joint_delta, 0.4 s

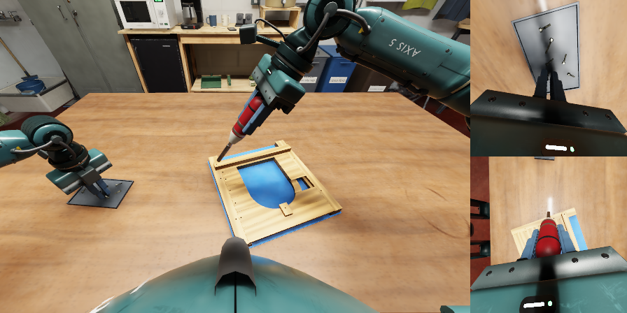R joints 96 35 -74 102 -70 80 -33, 431 -24 238, -1 51 -86, 97 20 10, 34. L joints 71 76 -79 109 -96 85 -88, 399 380 23, 0 0 -100, 86 -52 0, 8. Torso joints 272. Base. Head 0 44. Camera 112 0 444, 72 0 -69, 0 -100 0

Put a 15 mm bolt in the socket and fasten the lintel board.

R500501501500501500500466 L495498498499496494503501
